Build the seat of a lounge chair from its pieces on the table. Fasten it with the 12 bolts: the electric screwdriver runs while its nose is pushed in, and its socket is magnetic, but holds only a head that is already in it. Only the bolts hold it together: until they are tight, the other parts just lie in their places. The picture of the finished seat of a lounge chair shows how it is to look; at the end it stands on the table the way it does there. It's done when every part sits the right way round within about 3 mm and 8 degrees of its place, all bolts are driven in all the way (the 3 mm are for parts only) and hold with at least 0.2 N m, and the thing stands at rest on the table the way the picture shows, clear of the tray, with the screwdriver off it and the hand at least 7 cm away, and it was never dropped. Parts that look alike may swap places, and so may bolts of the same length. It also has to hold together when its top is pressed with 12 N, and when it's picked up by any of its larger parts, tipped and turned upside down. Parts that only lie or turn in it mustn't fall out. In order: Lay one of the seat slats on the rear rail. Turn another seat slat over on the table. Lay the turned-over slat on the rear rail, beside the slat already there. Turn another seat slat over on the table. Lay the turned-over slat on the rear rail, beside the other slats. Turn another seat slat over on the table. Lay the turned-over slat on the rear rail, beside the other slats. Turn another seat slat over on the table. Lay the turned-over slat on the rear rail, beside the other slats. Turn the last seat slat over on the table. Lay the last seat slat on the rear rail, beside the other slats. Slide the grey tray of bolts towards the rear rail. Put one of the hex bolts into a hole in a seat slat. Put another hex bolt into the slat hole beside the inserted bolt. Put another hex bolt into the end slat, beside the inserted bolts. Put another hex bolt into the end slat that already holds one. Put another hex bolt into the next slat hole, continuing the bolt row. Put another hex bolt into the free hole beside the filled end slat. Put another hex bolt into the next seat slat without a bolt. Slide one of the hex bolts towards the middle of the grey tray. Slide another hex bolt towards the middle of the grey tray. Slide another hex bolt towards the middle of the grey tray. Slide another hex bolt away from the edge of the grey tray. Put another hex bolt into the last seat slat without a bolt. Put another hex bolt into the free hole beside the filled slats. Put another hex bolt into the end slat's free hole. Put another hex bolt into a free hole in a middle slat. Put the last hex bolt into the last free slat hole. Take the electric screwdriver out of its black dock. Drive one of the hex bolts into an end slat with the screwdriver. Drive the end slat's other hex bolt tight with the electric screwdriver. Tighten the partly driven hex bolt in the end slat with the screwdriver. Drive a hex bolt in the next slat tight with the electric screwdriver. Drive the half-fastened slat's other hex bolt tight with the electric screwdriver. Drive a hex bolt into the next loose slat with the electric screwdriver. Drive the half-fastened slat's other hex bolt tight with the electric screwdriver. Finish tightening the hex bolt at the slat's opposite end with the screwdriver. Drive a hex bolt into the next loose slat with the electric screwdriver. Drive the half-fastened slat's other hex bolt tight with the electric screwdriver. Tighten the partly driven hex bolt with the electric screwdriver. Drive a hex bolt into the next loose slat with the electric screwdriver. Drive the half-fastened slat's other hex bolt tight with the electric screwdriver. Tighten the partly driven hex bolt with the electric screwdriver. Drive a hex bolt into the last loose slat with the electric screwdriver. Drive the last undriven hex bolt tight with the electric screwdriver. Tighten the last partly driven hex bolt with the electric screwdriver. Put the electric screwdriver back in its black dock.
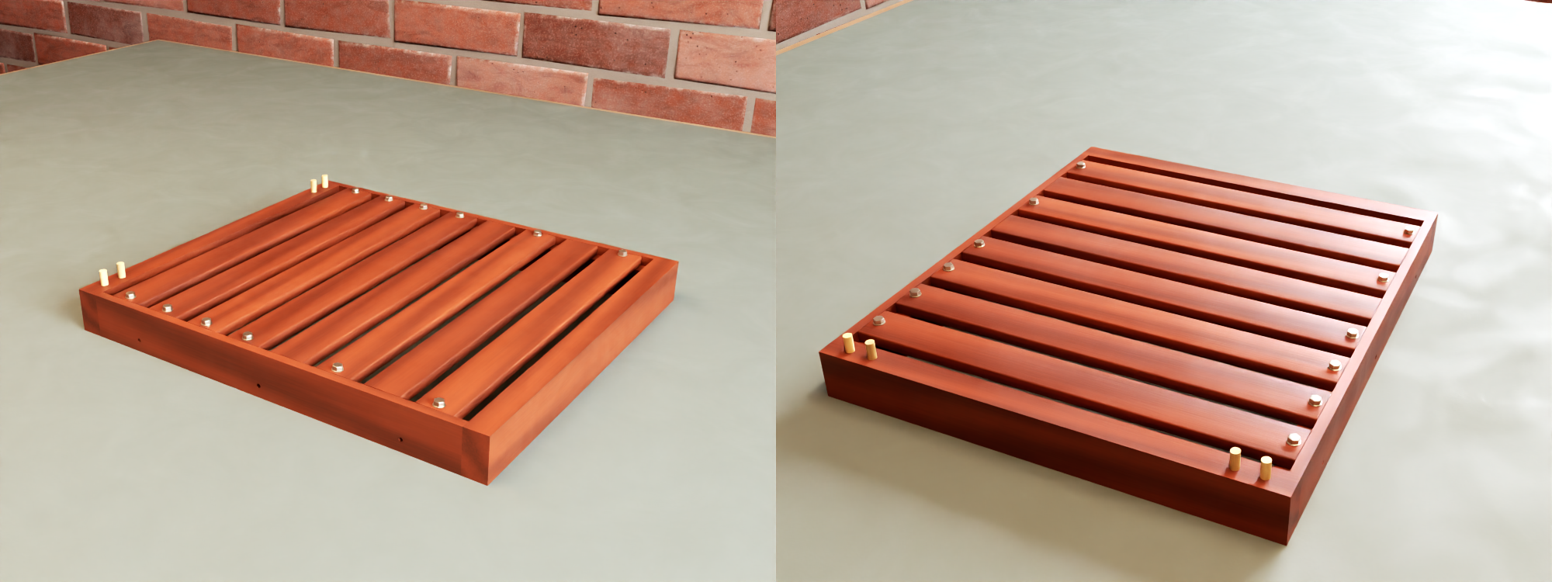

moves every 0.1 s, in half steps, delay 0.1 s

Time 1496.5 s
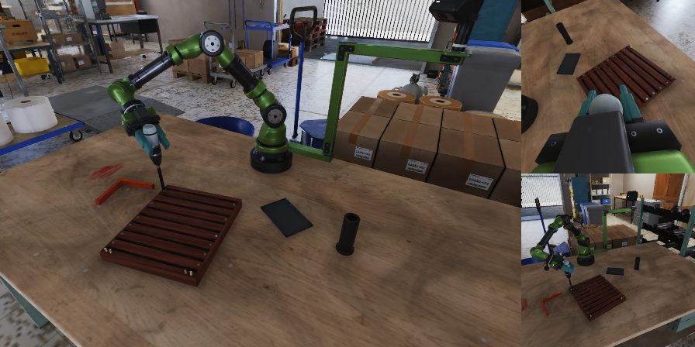C533 R427597430558556441428500430041e462533486

hold
R500500500
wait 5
R499500502
R499502502
hold
hold
